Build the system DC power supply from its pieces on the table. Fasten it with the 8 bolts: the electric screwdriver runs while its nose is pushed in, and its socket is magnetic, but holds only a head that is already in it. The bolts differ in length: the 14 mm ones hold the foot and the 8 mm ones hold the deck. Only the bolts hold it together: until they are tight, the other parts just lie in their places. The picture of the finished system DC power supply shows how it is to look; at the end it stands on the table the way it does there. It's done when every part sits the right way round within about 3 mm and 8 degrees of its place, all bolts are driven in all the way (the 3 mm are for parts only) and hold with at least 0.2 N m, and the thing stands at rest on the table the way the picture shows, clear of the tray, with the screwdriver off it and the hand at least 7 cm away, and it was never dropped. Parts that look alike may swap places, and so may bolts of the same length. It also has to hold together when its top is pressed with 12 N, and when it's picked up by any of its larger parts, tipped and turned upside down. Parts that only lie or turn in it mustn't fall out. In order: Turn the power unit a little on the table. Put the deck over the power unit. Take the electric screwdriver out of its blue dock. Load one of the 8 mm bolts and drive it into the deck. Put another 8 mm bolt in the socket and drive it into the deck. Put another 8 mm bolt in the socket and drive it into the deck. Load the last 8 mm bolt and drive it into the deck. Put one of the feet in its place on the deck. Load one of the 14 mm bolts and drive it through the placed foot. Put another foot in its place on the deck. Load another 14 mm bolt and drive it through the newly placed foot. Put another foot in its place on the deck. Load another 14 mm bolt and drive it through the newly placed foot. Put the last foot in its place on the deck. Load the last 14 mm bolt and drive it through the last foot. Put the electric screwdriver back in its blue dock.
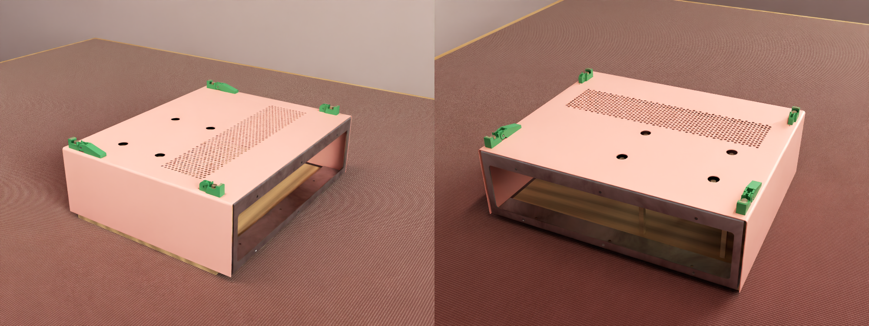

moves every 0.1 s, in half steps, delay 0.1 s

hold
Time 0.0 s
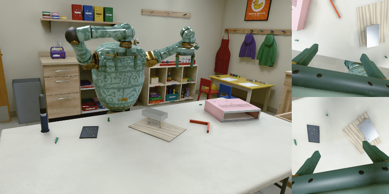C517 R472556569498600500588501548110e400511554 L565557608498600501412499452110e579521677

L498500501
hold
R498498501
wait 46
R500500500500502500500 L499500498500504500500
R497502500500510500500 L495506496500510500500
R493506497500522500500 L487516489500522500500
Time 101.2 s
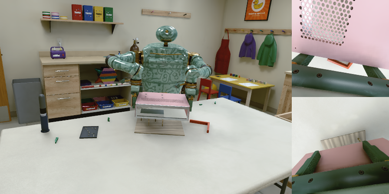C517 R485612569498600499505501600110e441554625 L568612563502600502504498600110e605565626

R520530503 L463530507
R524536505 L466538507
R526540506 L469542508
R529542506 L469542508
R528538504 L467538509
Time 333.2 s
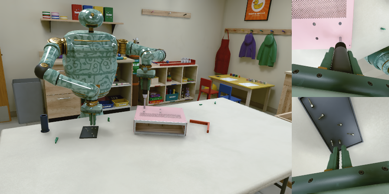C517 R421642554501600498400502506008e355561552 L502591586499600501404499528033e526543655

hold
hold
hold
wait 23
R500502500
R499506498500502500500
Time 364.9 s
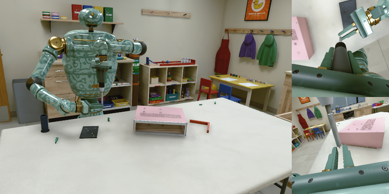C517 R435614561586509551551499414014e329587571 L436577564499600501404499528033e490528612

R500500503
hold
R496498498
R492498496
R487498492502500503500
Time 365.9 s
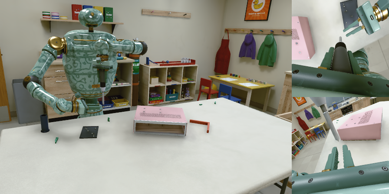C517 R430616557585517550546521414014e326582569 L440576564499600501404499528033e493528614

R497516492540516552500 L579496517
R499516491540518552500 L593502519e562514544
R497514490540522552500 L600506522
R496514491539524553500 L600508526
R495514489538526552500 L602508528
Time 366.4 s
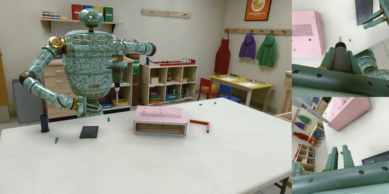C517 R429620555580539545509566426014e325575562 L464577569499600501404499528033e509531626

R495516489536530550503 L603510529
R495516489536534550500 L603508529e547520562
R495516489535536549495 L601506530
R492516489534538550500 L600506529
R492514489532540548500 L600504529
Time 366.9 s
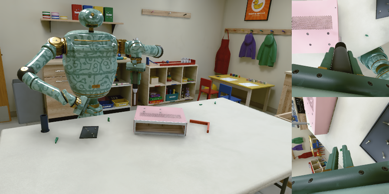C517 R427625552571559538457579457012e327567557 L491580577499600501404499528033e521536642

R493514490530542548500 L600506529
R496514491529544546500 L600510529
R496514488527546544500 L600510526
R495514489525548544503 L599508524
R493514487522552544500 L585508518
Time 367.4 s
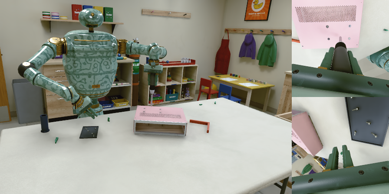C517 R426629550556577530419559502015e332560552 L518583584499600501404499528033e527538655

R492514489521554542494e528472484 L562508514
R492516489518554539500 L537506507
R492514486515556538500 L517504503
R492514486513558538500 L506502501
R492512486511558536500
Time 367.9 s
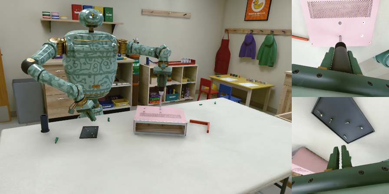C517 R424632547539590519418524552008e339554549 L528585585499600501404499528033e528540658

R492514489509560533500
R489512488506562532500
R489512488504562532500
R492512489501562532500
R492512489498564528500
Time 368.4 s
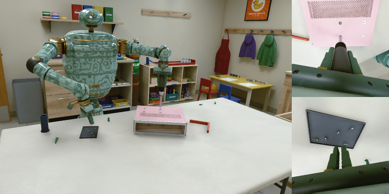C517 R422636544518598508456501590008e348552548 L528585585499600501404499528033e528540658

R492510489496564525500
R491512491495558524500
R493514493492550520500
R495516494493536515500
R496518495496522508500
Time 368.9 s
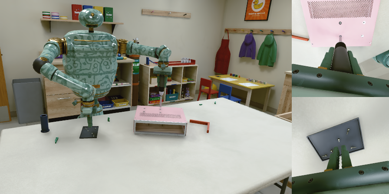C517 R421639541501600499503501600008e356553549 L528585585499600501404499528033e528540658

R498516497498510504500
R499512498
hold
hold
hold
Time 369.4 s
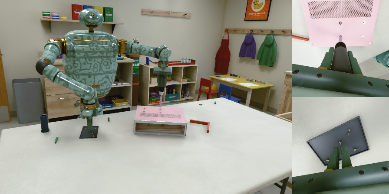C517 R421642541499600498507502600008e358555550 L528585585499600501404499528033e528540658

hold
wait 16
L498498501
L500502503
L500504500
L500506500
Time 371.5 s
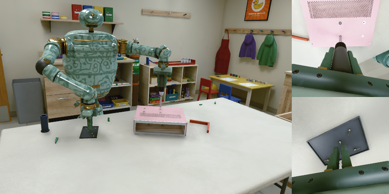C517 R421642541499600498507502600008e357555550 L528586585499600501404499528033e528540658

L499506498
L497506500
L498504501
L500502503
L500500503
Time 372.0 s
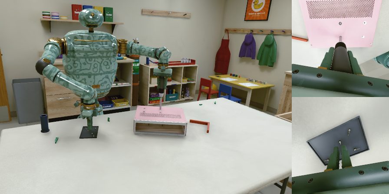C517 R421642541499600498507502600008e357555550 L528588585499600501404499528033e528541658

L498500501
hold
hold
L501498502
hold
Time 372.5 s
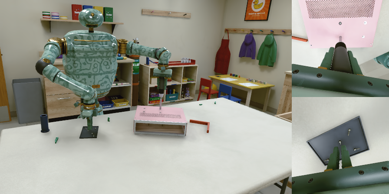C517 R421642541499600498507502600008e357555550 L528589585499600501404499528033e527542658

hold
hold
hold
hold
hold
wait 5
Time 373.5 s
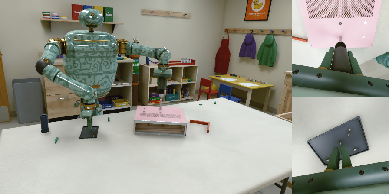C517 R421642541499600498507502600008e357555550 L528589585499600501404499528033e528542658

hold
hold
hold
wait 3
L498500501
L498504501
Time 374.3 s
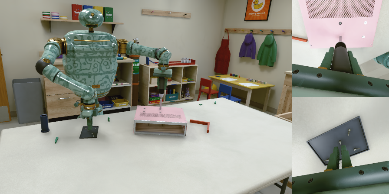C517 R421642541499600498507502600008e357555550 L528589585499600501404499528033e528542658

L498506501
L500506500
L501506502
L501506502
hold
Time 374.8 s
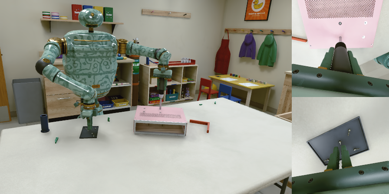C517 R421642541499600498507502600008e358555550 L528590585499600501404499528033e527542658

L500506500
hold
L501506502
L501506502
hold
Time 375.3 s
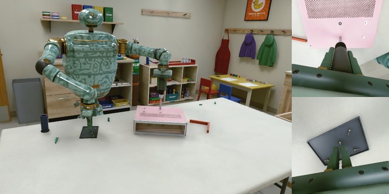C517 R421642541499600498507502600008e358555550 L528590585499600501404499528033e527543658

L501508502
hold
hold
hold
hold
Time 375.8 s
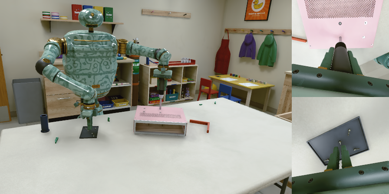C517 R421642541499600498507502600008e358555550 L528591585499600501404499528033e527543658

hold
hold
L500506500500500497500
hold
hold
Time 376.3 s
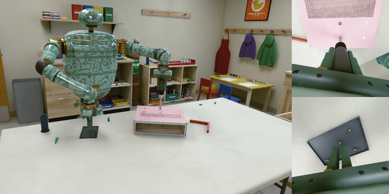C517 R421642541499600498507502600008e358555550 L528591585499600501404499528033e527543658

L501506502
hold
hold
L501508502
hold
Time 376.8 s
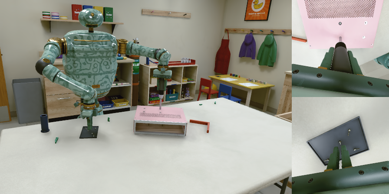C517 R421642541499600498507502600008e357555550 L528591585499600501404499528033e527543658

hold
hold
hold
hold
hold
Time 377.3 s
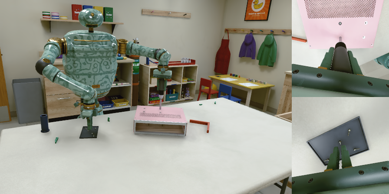C517 R421642541499600498507502600008e357555550 L528591585499600501404499528033e527543658

L501508502
hold
hold
hold
hold
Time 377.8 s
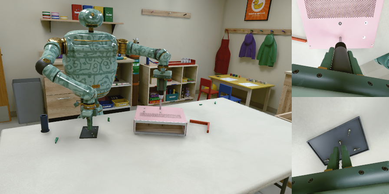C517 R421642541499600498507502600008e357555550 L528591585499600501404499528033e527543658

L501508502
hold
hold
hold
hold
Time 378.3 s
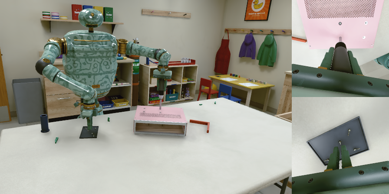C517 R421642541499600498507502600008e357555550 L528591585499600501404499528033e527543658

hold
hold
hold
hold
hold
hold
hold
L501508502
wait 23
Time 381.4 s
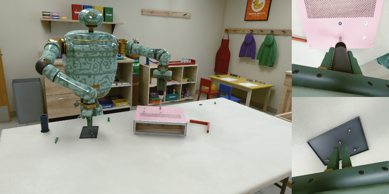C517 R421642541499600498507502600008e357555550 L528591585499600501404499528033e527543658

hold
hold
hold
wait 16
R500502500500502500500
R500506500500504500500
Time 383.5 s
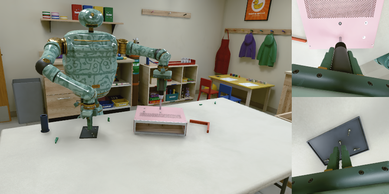C517 R421642541499600498508502600008e357555550 L528591585499600501404499528033e527543658

R498510501500504500500
R497514502502506499500
R497516502
R498514501500502500500
R500510500
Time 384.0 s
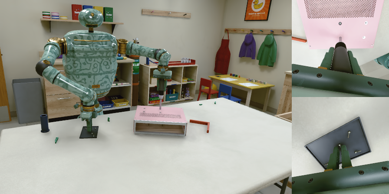C517 R420646541499600499512501599008e357557551 L528591585499600501404499528033e527543658

R500506500
hold
R501500502
hold
hold
hold
hold
R500500500
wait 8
R500500500500500500497
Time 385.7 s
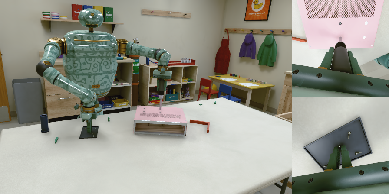C517 R420647541499600499512501599008e358558551 L528591585499600501404499528033e527543658

hold
hold
hold
hold
R500500500500500500496
hold
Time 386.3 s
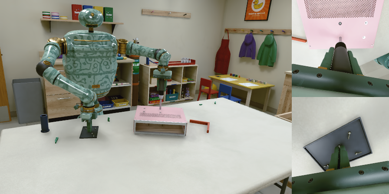C517 R420647541499600499512501599002e358558551 L528591585499600501404499528033e527543658

hold
R501500502500500500509
Re504494499
hold
R500500500500500500505
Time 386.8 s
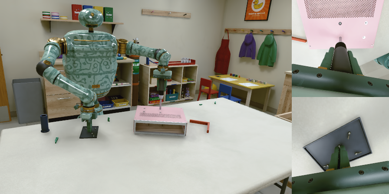C517 R420647541499600499512501599002e358557551 L528591585499600501404499528033e527543658

hold
hold
hold
hold
hold
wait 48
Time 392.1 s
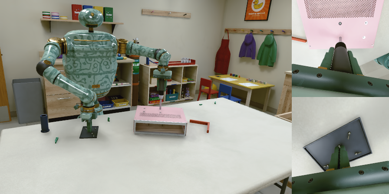C517 R420647541499600499512501599002e358557551 L528591585499600501404499528033e527543658

hold
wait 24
R500496500 L501506502
R501492502 L500502500
R502484503500496500500 L500494500
R502476503502490496500 L498486501
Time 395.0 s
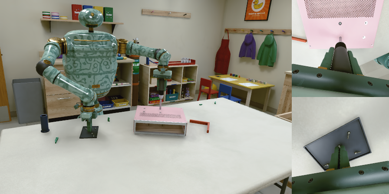C517 R421645542499600499511501599002e358556550 L528591585500600501404499528033e527543658

R504474505504478492500 L487480499
R503474508505464486500 L469470495
R504478512506452481500 L446472490
R504484512505444476500 L428478486
R507486513504438475500 L411482480
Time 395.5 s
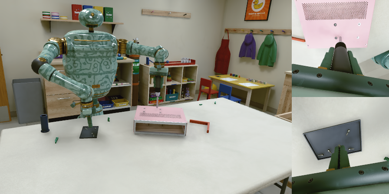C517 R421639544512599505475499597002e350553549 L518585583500600501404500528033e527540655

R508484514502436472500 L403484479
R505484514499438471500 L398482478
R505484514496438468500 L395480478
R507484513494438468500 L394478476
R507482513491440467500 L394478473
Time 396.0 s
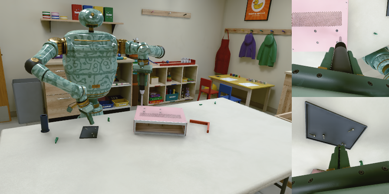C517 R423635546533593516427514567002e342555549 L491581577500600501404500528033e521535642

R507484513490442465500 L394480473
R508484514487442462500 L394478473
R507484513485444462500 L394476473
R507484513482446461500 L397476474e444482440
R507482513479446458500 L398476475
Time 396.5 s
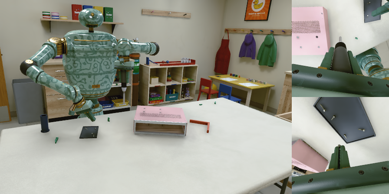C517 R424632549551582526414547520002e334558551 L463576570500600501404500528033e508529625

R507482513478448456500 L396474476
R507482513475450456500 L401476480
R505482514473454456500 L414480484
R505482514473456456500 L433484487
R505482514471456454500 L456490490
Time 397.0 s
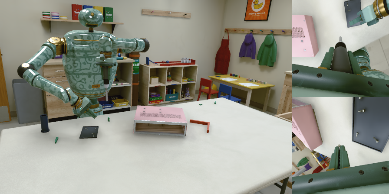C517 R426627551567566535441575472002e328564555 L439571564500600501404500528033e492523613

R504482512468458452500 L476494495
R504482512466462450500 L492498499
R507480513465464451500
R507480513464468450500
R507480513464470450500
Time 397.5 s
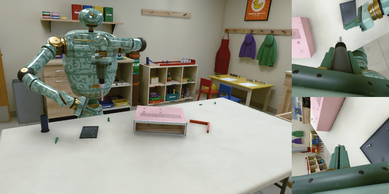C517 R428623554578546543492575435002e325572561 L436571563500600501404500528033e489523612

R505480511462472448500 L498496501
R504480512460474448500
R505480514458478446500
R505480514458482446500
R504482512460484448500
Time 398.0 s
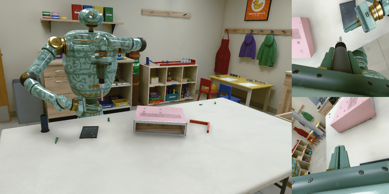C517 R430617556584524548537539416002e325580567 L436571563500600501404500528033e489522612

R505484514462486451500
R509486513467490457500
R516488515475494469500
R522492516484496482500
R522496516493498490500
